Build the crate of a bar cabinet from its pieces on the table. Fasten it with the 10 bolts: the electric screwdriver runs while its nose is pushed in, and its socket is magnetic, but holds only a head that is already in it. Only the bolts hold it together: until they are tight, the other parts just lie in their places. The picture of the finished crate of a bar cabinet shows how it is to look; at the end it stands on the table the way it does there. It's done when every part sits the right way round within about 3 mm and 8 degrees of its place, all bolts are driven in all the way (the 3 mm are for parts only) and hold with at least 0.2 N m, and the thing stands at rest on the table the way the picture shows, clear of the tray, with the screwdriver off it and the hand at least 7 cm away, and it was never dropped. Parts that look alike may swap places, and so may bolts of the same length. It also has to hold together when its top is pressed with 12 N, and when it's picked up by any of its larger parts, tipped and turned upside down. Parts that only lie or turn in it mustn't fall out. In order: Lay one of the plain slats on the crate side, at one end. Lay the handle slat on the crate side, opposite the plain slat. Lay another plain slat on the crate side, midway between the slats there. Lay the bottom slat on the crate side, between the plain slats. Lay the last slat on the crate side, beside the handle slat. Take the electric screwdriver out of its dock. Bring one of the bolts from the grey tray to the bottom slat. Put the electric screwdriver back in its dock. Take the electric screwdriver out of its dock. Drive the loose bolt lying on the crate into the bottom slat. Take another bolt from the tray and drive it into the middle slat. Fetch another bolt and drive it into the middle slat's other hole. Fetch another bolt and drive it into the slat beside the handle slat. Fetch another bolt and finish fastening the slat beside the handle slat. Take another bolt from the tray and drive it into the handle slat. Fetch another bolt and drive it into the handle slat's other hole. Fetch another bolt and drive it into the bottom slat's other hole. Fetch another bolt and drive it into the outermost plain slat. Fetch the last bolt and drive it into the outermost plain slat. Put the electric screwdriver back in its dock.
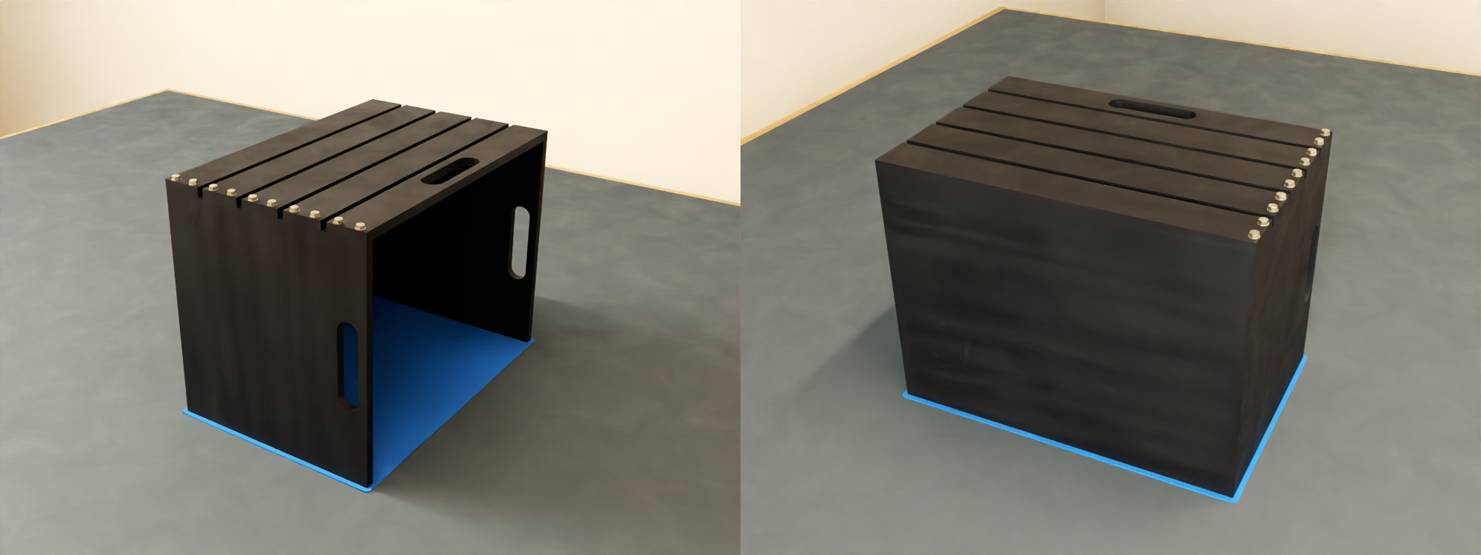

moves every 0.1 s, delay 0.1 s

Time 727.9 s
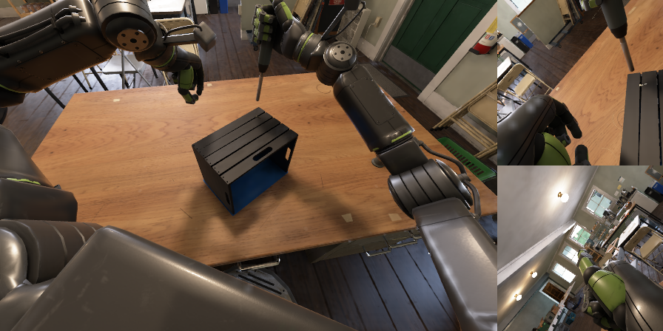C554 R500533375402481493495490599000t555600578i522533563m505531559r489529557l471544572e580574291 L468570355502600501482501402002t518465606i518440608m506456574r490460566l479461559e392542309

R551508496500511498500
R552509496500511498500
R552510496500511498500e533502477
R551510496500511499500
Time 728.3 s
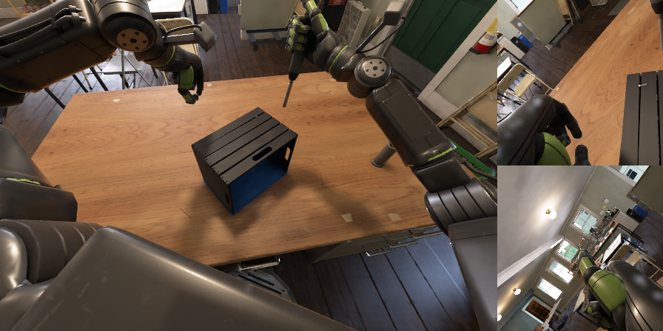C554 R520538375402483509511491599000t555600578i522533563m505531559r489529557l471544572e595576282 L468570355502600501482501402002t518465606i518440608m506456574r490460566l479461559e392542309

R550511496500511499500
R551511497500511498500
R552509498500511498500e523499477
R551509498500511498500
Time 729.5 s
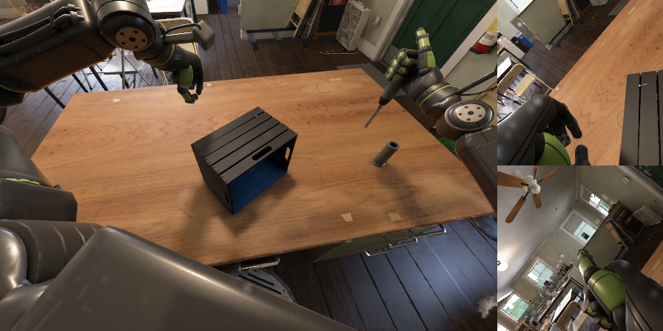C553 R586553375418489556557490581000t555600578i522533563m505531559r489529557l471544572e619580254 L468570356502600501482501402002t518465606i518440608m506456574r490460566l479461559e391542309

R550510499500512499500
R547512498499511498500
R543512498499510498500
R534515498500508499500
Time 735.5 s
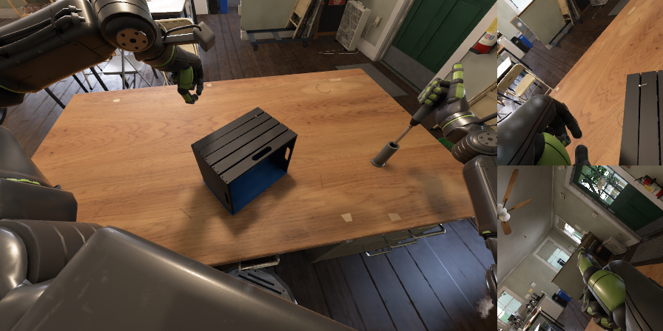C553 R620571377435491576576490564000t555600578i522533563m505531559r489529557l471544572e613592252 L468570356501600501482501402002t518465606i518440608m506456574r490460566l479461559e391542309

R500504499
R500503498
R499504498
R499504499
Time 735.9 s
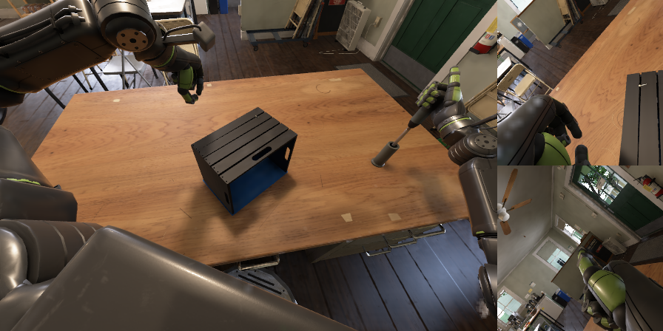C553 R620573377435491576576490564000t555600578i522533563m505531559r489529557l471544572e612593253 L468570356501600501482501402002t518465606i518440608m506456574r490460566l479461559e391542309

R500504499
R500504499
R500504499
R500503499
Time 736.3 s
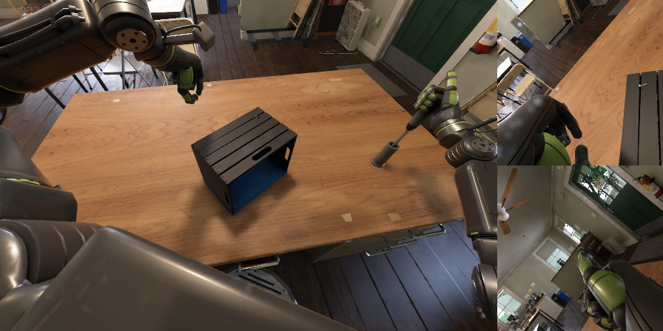C553 R620575377435491576576490564000t555600578i522533563m505531559r489529557l471544572e611595253 L468570356502600501482501402002t518465606i518440608m506456574r490460566l479461559e391542309

R500502499
hold
hold
hold
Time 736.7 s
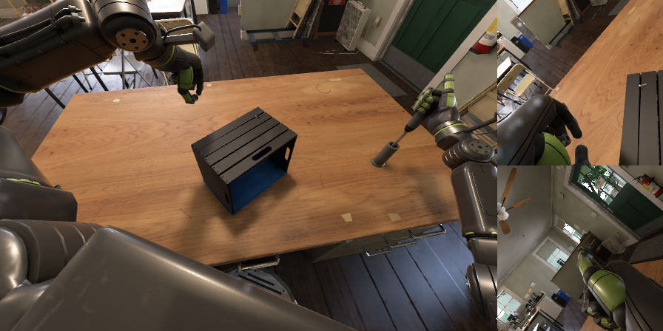C553 R620577377435491576576490564000t555600578i522533563m505531559r489529557l471544572e609596253 L468570356501600501482501402002t518465606i518440608m506456574r490460566l479461559e391542309

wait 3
R500500499
R500505499
R500511498
R500517498
R499520498500500500500
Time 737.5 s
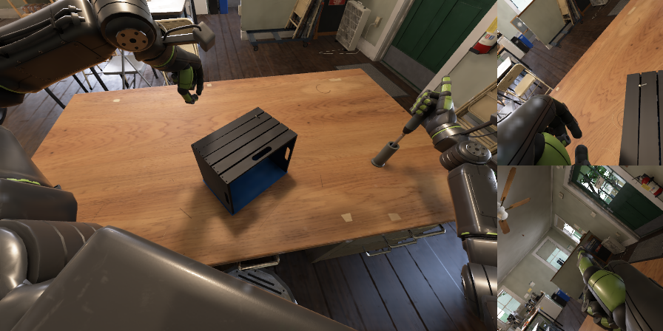C553 R620579377435491576576490564000t555600578i522533563m505531559r489529557l471544572e608598254 L468570356502600501482501402002t518465606i518440608m506456574r490460566l479461559e391542309

R499521499
R499519499
R499518499499501500500
R499515499
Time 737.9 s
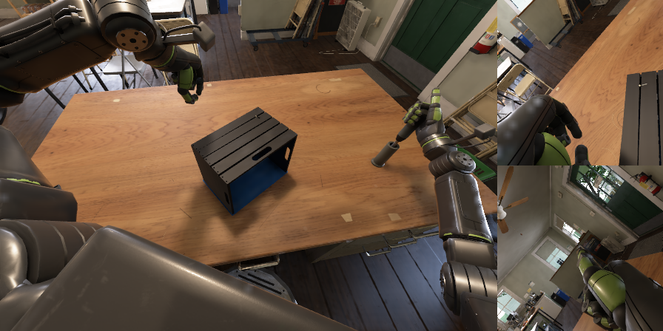C553 R620589376435491576576490564000t555600578i522533563m505531559r489529557l471544572e603603255 L468570356502600501482501402002t518465606i518440608m506456574r490460566l479461559e391542309

R499510499500500500500
R499506499
R500503498
R500501498
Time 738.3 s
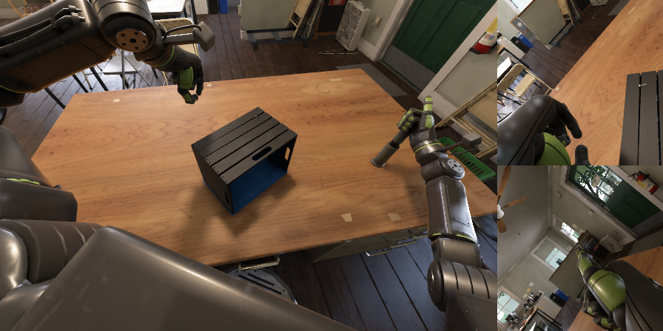C553 R619594376436491576577491564000t555600578i522533563m505531559r489529557l471544572e600605256 L468570356502600501482501402002t518465606i518440608m506456574r490460566l479461559e391542309

R500500499
hold
hold
hold
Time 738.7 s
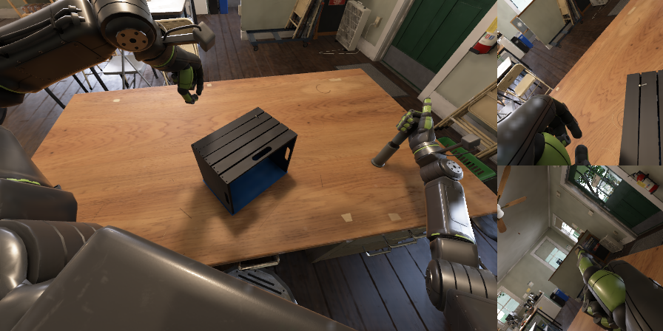C553 R619595376436491576577491564000t555600578i522533563m505531559r489529557l471544572e599605256 L468570356502600501482501402002t518465606i518440608m506456574r490460566l479461559e391542309

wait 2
R500500499
R500502499
R500502499
R500501499i500501496m500502496l500499498
Rt501500500i500502505m500502506r500502506l500501502
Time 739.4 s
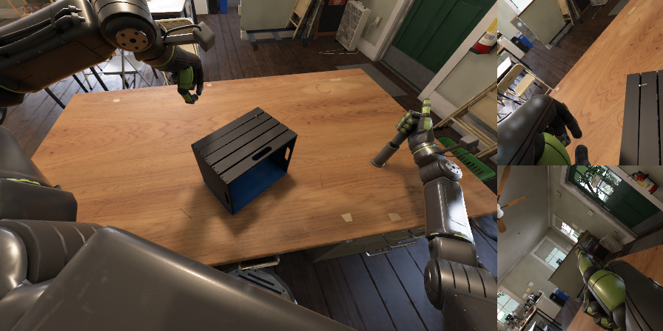C553 R620596376436491576577491564000t555600578i522533563m505531559r489529557l471544572e599605257 L468570356502600501482501402002t518465606i518440608m506456574r490460566l479461559e391542309

Rt505498501i499514526m500513531r500513529l500509510
Rt509496501i500536537m500539548r499537544l499519516
Rt508496501i502545533m500546541r498548539l498519513
Ri501529516m500538521r498533519l498512507
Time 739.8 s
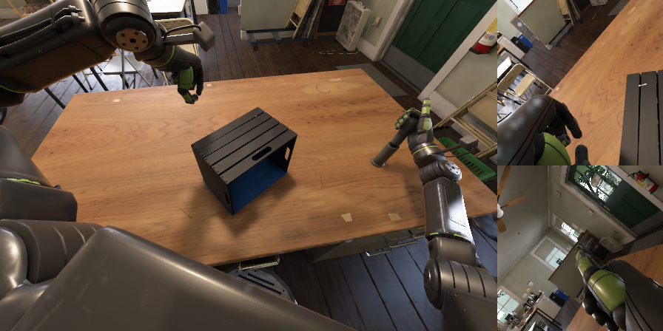C553 R619596377436491576576491564000t559598579i521547588m505543590r489541586l471553583e599605257 L468570356502600501482501402002t518465606i518440608m506456574r490460566l479461559e391542309

Ri500512505l498508503
Ri500506501m500509501r499506500
Rm500505500
Rr500503500
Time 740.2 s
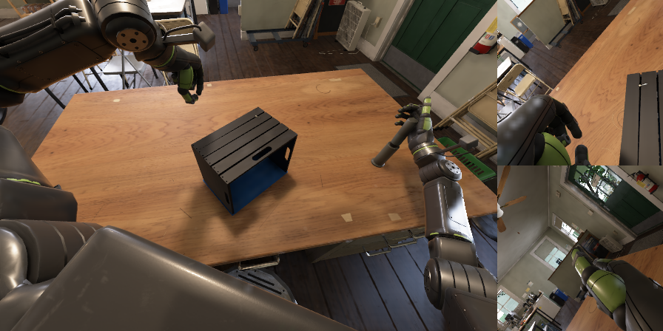C553 R620596377436491576577491564000t564596579i523577605m505581611r487575605l469567591e599605257 L468570356502600501482501402002t518465606i518440608m506456574r490460566l479461559e391542310

Ri500501500
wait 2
R502499498
R506499496
R511499494
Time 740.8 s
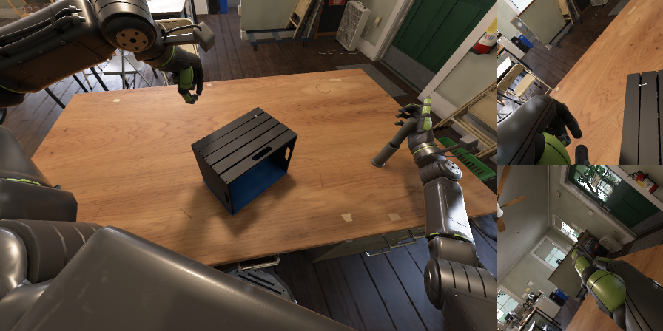C553 R620597376436491576577491564000t564596579i523581605m505584611r487578605l468568591e599605257 L468570356502600501482501402002t518465606i518440608m506456574r490460566l479461559e391542310

R516499493
R518495492
R518489492e512491497
R515478493
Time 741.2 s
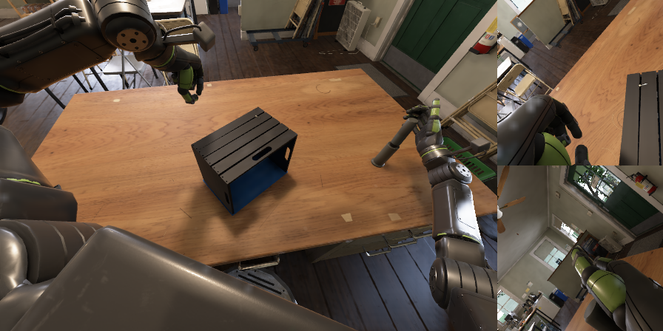C553 R626596374436491576577491564000t564596579i523581605m505584611r487578605l468568591e601603257 L468570356502600501482501402002t518465606i518440608m506456574r490460566l479461559e391542309

R512468494
R509461495
R508458496
R507459496
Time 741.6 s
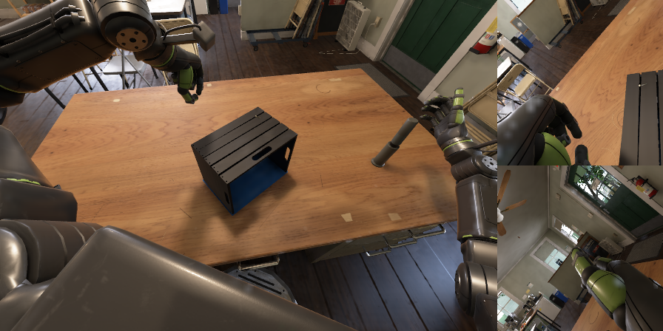C553 R631584372436491576577491564000t564596579i523581605m505584611r487578605l468568591e608598254 L468570356502600501482501402002t518465606i518440608m506456574r490460566l479461559e391542310

R507461496e518479495
R506468496
R504477497
R501488498
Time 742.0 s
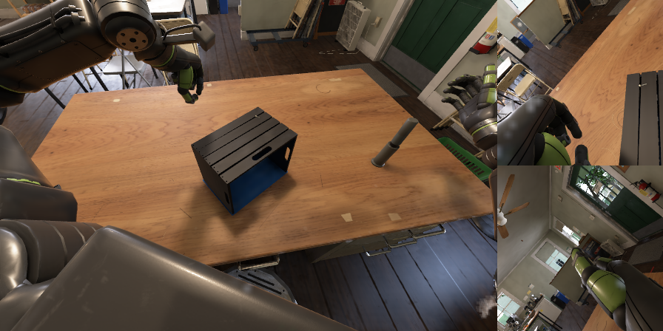C553 R634569371436491576577491564000t564596579i523581605m505584611r487578605l468568591e615590251 L468570356502600501482501402002t518465606i518440608m506456574r490460566l479461559e391542310

hold
hold
hold
hold
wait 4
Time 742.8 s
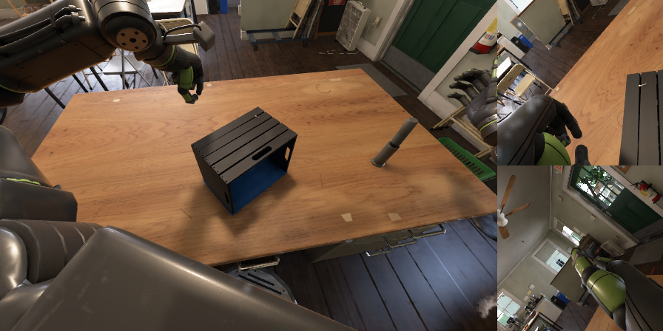C553 R635566371436491576577491564000t564596579i523581605m505584611r487578605l468568591e616589251 L468570356501600501482501402002t518465606i518440608m506456574r490460566l479461559e391542310

hold
hold
hold
hold
R500498499
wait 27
Ri501503502
Rt502498502i502518507m500510506r500504503l500501501
Rt503496504i506543504m500536508r498522509l498510506
Rt505494504i509550494m501557498r494548504l492530507
Rt504495503i509542483m501556482r492556490l486543499
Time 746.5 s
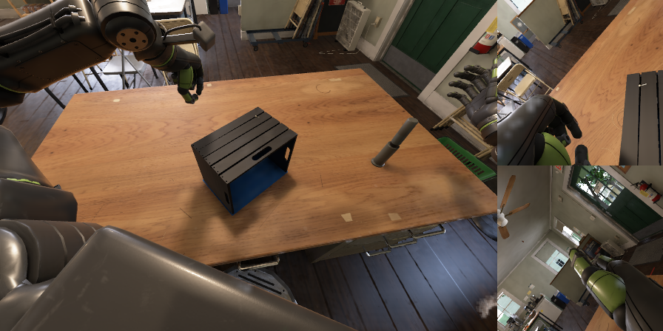C553 R635566371436491576577491564000t566594581i525602613m505598618r486586610l468571593e616589251 L468570356501600501482501402002t518465606i518440608m506456574r490460566l479461559e391542310

Ri505521485m501535478r493544479l486539489
Rt501498501i502509490l491523485
Rt500499502i501503496m500505495r498508491l496510490
Rt499499502l498504494
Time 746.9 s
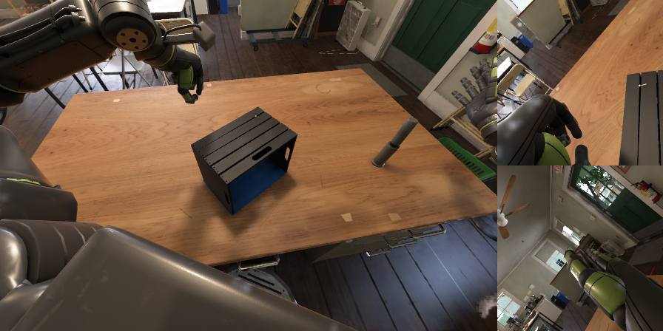C553 R635566371436491576577491564045t569589585i534643598m506656598r478647595l452621586e616589251 L468570356501600501482501402002t518465606i518440608m506456574r490460566l479461559e391542310

hold
Ri500501498
hold
hold
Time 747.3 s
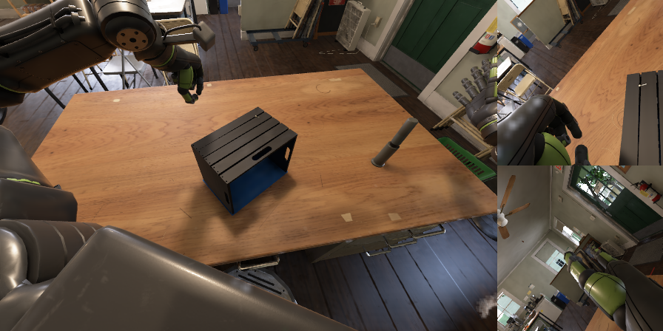C553 R635566371436491576577491564048t568588586i534645595m506657598r477648593l451622584e616589251 L468570356501600501482501402002t518465606i518440608m506456574r490460566l479461559e391542310

hold
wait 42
R500501497
R502507493
R504517488500500501500
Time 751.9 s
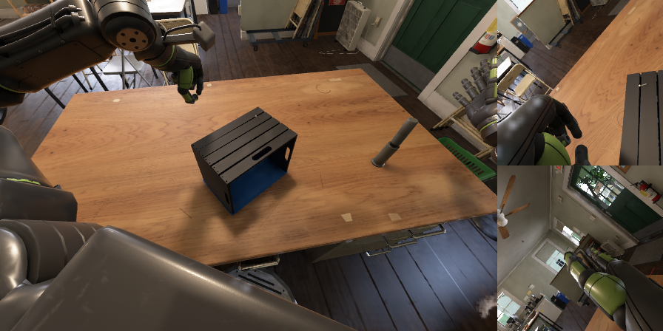C553 R635567370436491576577491564047t568588586i534643597m506657598r477648593l451622584e616589251 L468570356502600501482501402002t518465606i518440608m506456574r490460566l479461559e391542310

R507529482500500502500
R509538478500500503500
R511543475500500503500
R511545473500499503500
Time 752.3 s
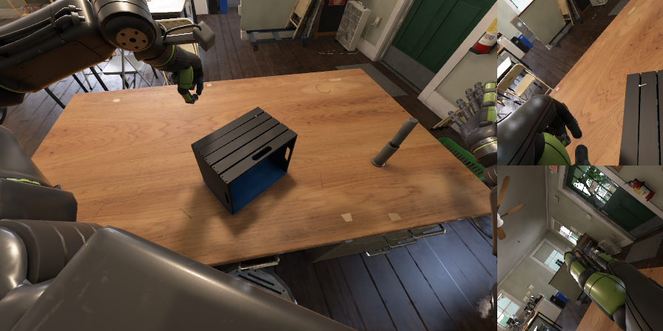C553 R639580362436490576577494564047t569588586i534643597m506657598r477648593l451622584e614596246 L468570356502600501482501402002t518465606i518440608m506456574r490460566l479461559e391542310

R511546472500499503500e491516486
R508544475499500502500
R504536481499500502500
R497527490
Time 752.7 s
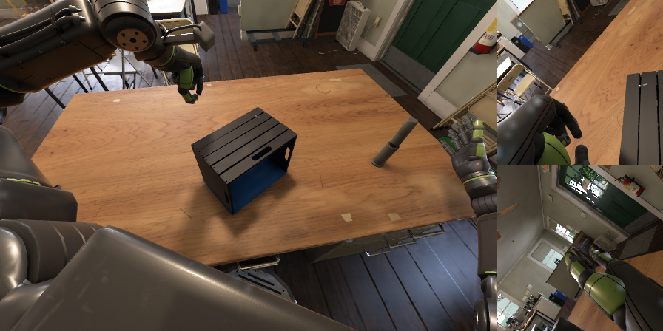C553 R643600352436488576577497564047t568588586i534643597m506657598r477648593l451622584e610604240 L468570356502600501482501402002t518465606i518440608m506456574r490460566l479461559e391542310

R489514501500500501500
R483504508
R485498508
R490497505
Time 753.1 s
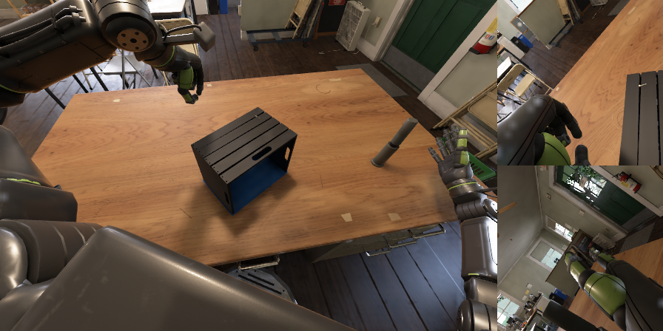C553 R638605352437487576577498564047t568588586i534643597m506657598r477648593l451622584e606608240 L468570356501600501482501402002t518465606i518440608m506456574r490460566l479461559e391542310

R495498502
hold
hold
hold
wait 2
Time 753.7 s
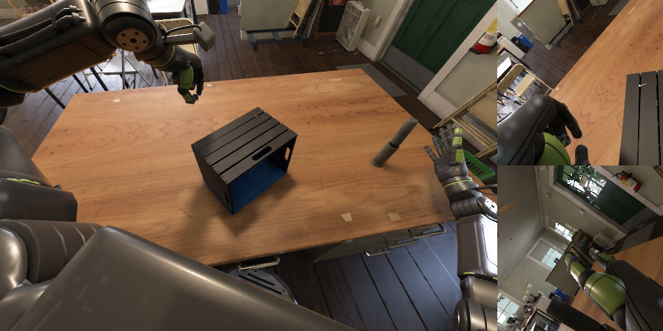C553 R636605354437487576577498564047t568588586i534643597m506657598r477648593l451622584e605608240 L468570356501600501482501402002t518465606i518440608m506456574r490460566l479461559e391542310

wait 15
R499499500
R495499503502500498500
R490499507503500495500
R485498512504500493500
R481497516505500491500
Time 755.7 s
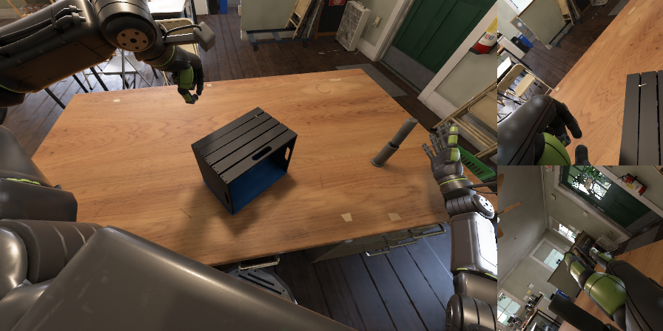C553 R634605356436488576577493564047t568588586i534643597m506657598r477648593l451622584e603609242 L468570356501600501482501402002t518465606i518440608m506456574r490460566l479461559e391542310

R479498518505500490500
R479499517505500491500
R480498514504500494500
R482498511502500497500
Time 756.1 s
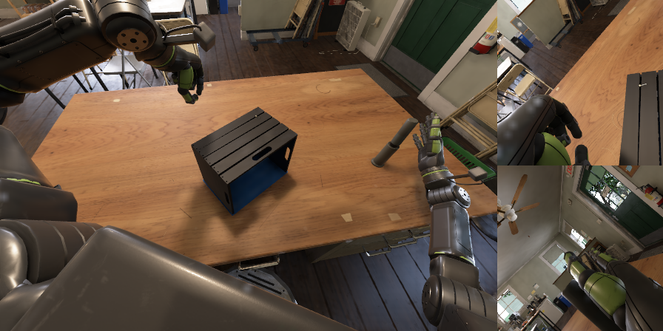C553 R625605364434491575575478563047t568588586i534643597m506657598r477648593l451622584e598610250 L468570356501600501482501402002t518465606i518440608m506456574r490460566l479461559e391542310

R485498508
R487498507
R490499505
R492499503
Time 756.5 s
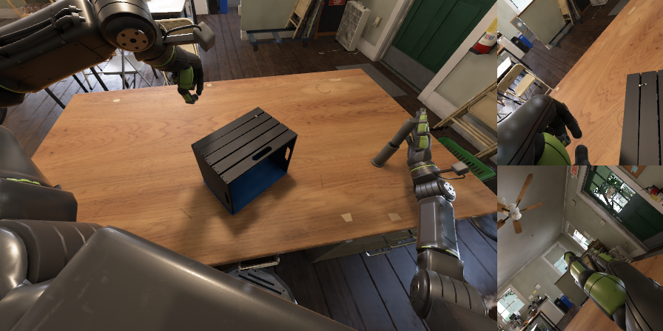C553 R619605368434492575574476562047t568588586i534643597m506657598r477648593l451622584e594611252 L468570356502600501482501402002t518465606i518440608m506456574r490460566l479461559e391542310

hold
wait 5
Ri500502497
Rt500502499i496487510m500492509r501497503
R500498499t498504496i492462516m499468521r504481516l503494506
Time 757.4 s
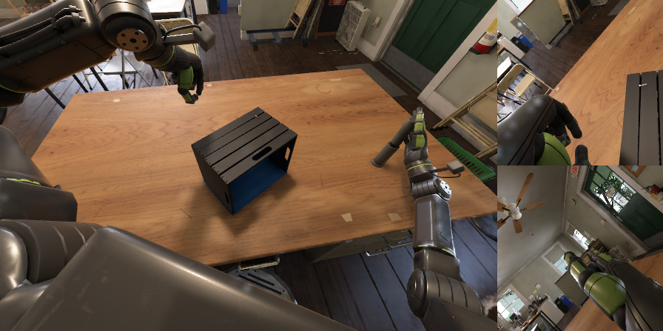C553 R617605368434492575574476562047t568588586i534643597m506657598r477648593l451622584e593612253 L468570356502600501482501402002t518465606i518440608m506456574r490460566l479461559e391542310

Rt496506496i491448511m499443517r507455520l510475514
Rt495505496i493455496m499442502r508446510l515457510
R500499499i497475493m500462493r505456496l513456497
Rr503475493
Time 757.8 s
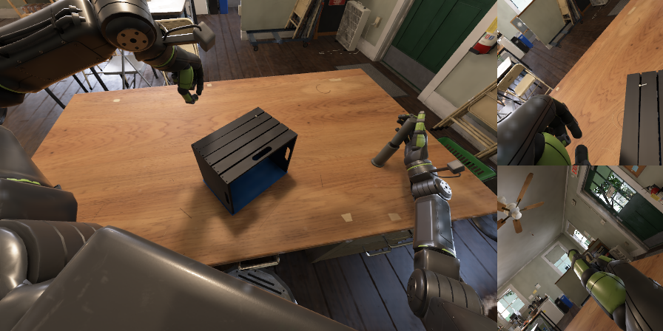C553 R617604368434492575574476563000t565593582i524591610m505600618r484604614l461595600e593612253 L468570356502600501482501402002t518465606i518440608m506456574r490460566l479461559e391542310

Ri500497498m500495498r501489496
Ri500499499l501497498
Rt501501499l501497499
Ri500493495m500492495r500492495l501496498
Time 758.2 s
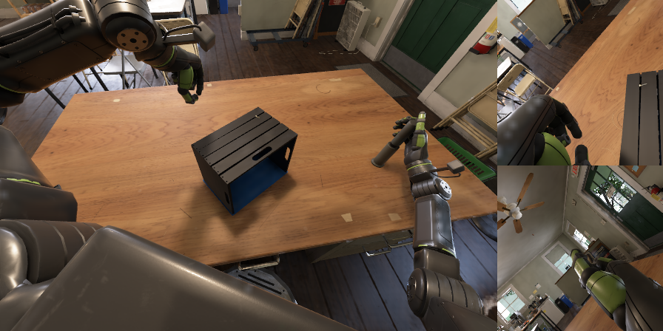C553 R617604368434492575574476563000t563595581i523580605m505584612r487579606l468570591e593612253 L468570356502600501482501402002t518465606i518440608m506456574r490460566l479461559e392542310

Ri500494495m500493495r500493495l501495496
Rt499501499i500495497m500494496r500494496l500495496
Rt498501499i500496498m500496498r500496498
Rm500496498r501496498
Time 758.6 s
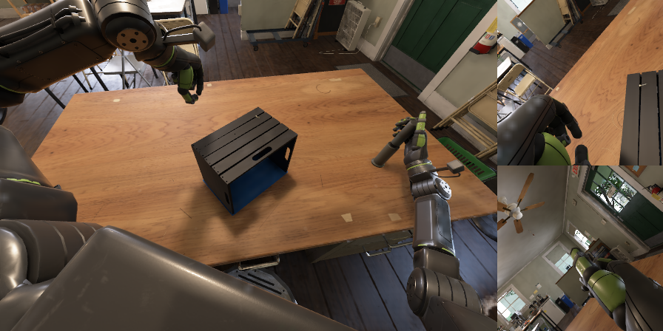C554 R617604368434491575574476563000t565596580i523575600m505577607r487572601l469567589e593612253 L468570356502600501482501402002t518465606i518440608m506456574r490460566l479461559e391542309

R501499498498501501500i500496498m500496498r501496498e506498496
R501499499497501501500t497502500m500497498r500497498l501497498
R502499500496501501500t495502499
R502499500496501502500t495502499
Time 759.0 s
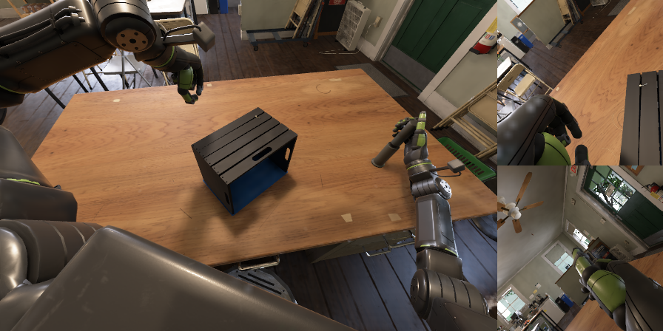C554 R617604369434491575574477563000t563596579i523571599m505573604r488567599l468566589e594611252 L468570356502600501482501402002t518465606i518440608m506456574r490460566l479461559e391542309

R502499500496501502500t497501500m500499499
R502499500496501501500t502499501i499499499
R502499500497501501500t504498501r500499499
Rm500499499
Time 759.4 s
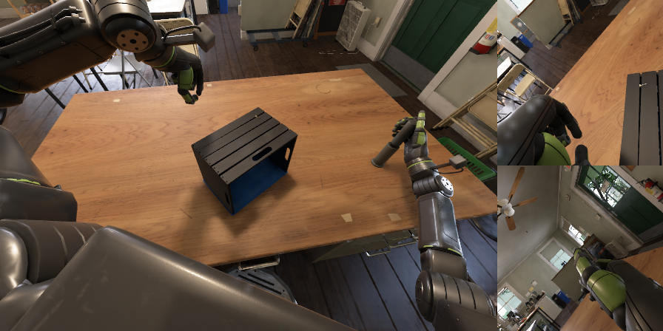C553 R617604370434493575575482564000t560597579i523570598m505571603r487566598l469566588e596610252 L468570356502600501482501402002t518465606i518440608m506456574r490460566l479461559e391542309

Rt502499500
Ri500499499
Rm500499499
Rr500499499
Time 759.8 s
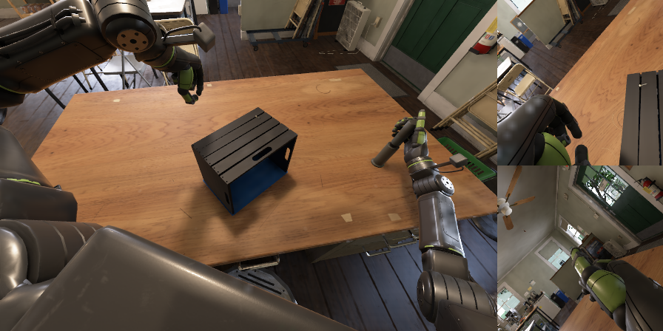C553 R618604370435493575575483564000t564595580i522569597m505570602r487565597l469565588e596610252 L468570356502600501482501402002t518465606i518440608m506456574r490460566l479461559e391542309

Ri500499499
Rm500499499
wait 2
Ri500497498m500497498r501497498l500497498
Rm500496497r501497497
Ri500496497m500496497r500496497l500496498
Ri500496496m500496496r500496496l500496498
